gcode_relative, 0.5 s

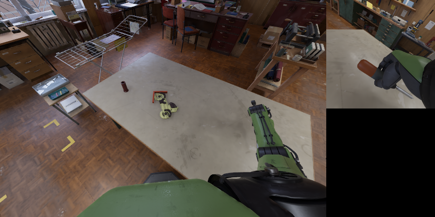R 405 -675 840, 11 -15 -98, -40 -91 9, 29, tips 16 25 124, 23 68 125, 6 68 125, -10 44 55. Base. Head -5 54. Camera 123 -8 1504, 59 -5 -81, -9 -100 0

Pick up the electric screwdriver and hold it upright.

G91 G1 X52.5 Y-10.2 Z39.5 A-8.2 B-13.7 C10.7 S13.8
